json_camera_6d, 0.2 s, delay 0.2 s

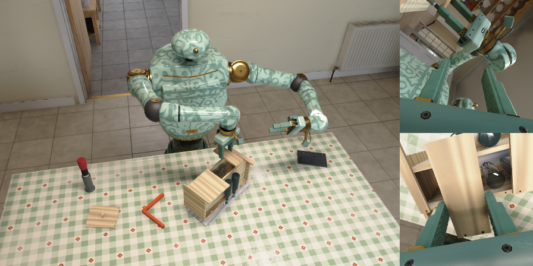R 112 85 1511, -1 74 67, -69 48 -54, 48. L 320 -20 1504, -98 12 -15, 11 -31 -94, 44. Base. Camera 1318, 1 -74 -67
{"right": {"position": [0.112, 0.085, 1.511], "rotation": [0.722, 0.468, -0.509, -0.692, 0.480, -0.540], "gripper": 0.048}, "left": {"position": [0.320, -0.020, 1.504], "rotation": [0.162, 0.942, -0.294, 0.107, -0.313, -0.944], "gripper": 0.044}, "base": [0.000, 0.000, 0.000]}

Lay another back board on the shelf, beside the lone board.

{"right": {"position": [0.112, 0.085, 1.511], "rotation": [0.722, 0.468, -0.509, -0.691, 0.480, -0.540], "gripper": 0.038}, "left": {"position": [0.320, -0.020, 1.504], "rotation": [0.162, 0.942, -0.293, 0.106, -0.312, -0.944], "gripper": 0.044}, "base": [-0.001, 0.052, 0.000]}
